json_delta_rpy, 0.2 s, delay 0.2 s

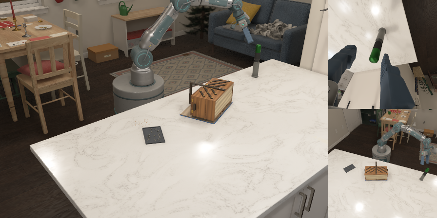R 646 409 1019, 46 10 -88, -22 98 0, 62. Base. Camera 893 -1870 1674, -31 83 -47, 94 35 -1

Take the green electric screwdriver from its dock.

{"arm": {"position": {"x": 1.3, "y": 1.1, "z": -1.3}}}
